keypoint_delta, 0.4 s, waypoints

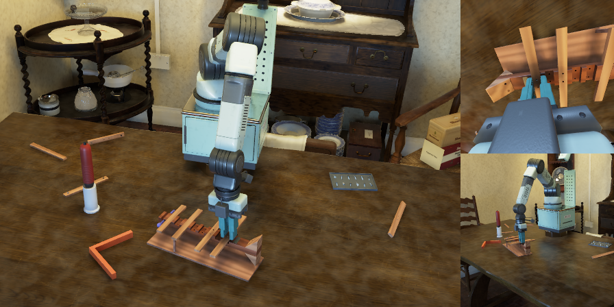R 33 997 1244, 6 100 -4, -89 7 44, 16. Camera 1072, 2 51 86, 100 -4 0

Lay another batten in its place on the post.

R501504500486501506514499492
